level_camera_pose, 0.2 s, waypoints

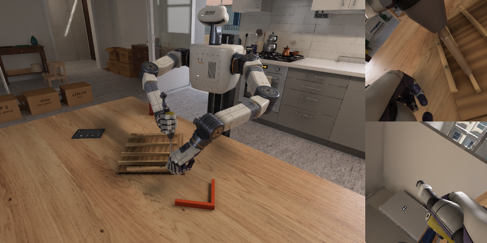R 1 321 698, 78 -23 -58, -63 -22 -75, 0, tips 68 94 79, 22 50 89, 5 45 84, -11 42 80, -29 46 76. L -3 522 641, 0 100 0, 97 0 25, 3, tips 17 -34 107, 19 -60 108, 6 -43 74, -10 -40 66, -21 -39 60. Base. Camera 564, 1 43 90, 100 -1 0
R500580424578477442437478425000t500500500i500500500m500500500r500500500l500500500 L499630410500600500597500525003t500500500i500500500m500500500r500500500l500500500 B500500500

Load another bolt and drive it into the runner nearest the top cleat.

R501580424578479441437480425000t497501502i500499496m500500495r500500495l500500499 Lr500500501
